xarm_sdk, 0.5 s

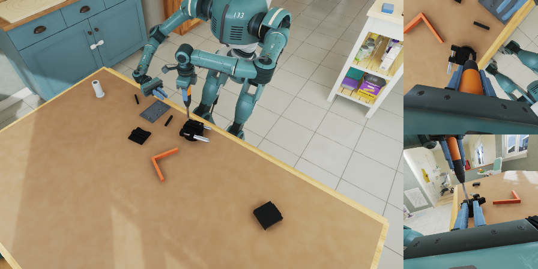R 482 -103 140, 14 99 -3, 99 -14 0, 13. L 478 53 236, 0 0 -100, -93 -38 0, 35. Base. Camera 1117 650 1019, -50 -40 -77, -63 78 0
right.set_servo_cartesian([481.6, -102.9, 139.7, -175.0, -88.5, 76.9])
right.set_gripper_position(98)
left.set_servo_cartesian([478.4, 53.3, 236.0, 180.0, 0.0, -67.9])
left.set_gripper_position(274)
base.move(0.0, 0.0, 0.0)

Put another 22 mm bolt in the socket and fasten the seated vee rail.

right.set_servo_cartesian([481.4, -102.9, 139.9, -176.4, -88.6, 78.3])
left.set_servo_cartesian([477.9, 54.1, 233.7, 180.0, 0.0, -67.9])
left.set_gripper_position(198)
